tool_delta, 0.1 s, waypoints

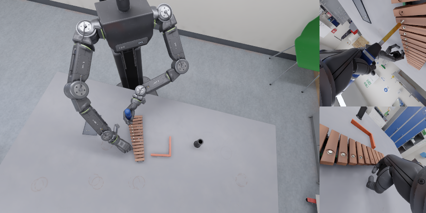R -152 1125 192, 12 99 -7, 85 -14 -50, 3, tips 15 28 90, 15 51 92, 6 37 62, -8 34 55, -18 33 50. L -124 973 312, 22 13 -97, 96 -22 18, 0, tips 14 -48 101, 18 -60 104, 4 -33 102, -10 -49 102, -23 -47 90. Base. Camera 1137, 5 92 40, 100 -5 0

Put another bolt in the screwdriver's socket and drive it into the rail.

Rt500501500i500500500m500500500r500500500l500500500 L502500500500500499500t498488494i500503500m500504498l500500500 B500500500
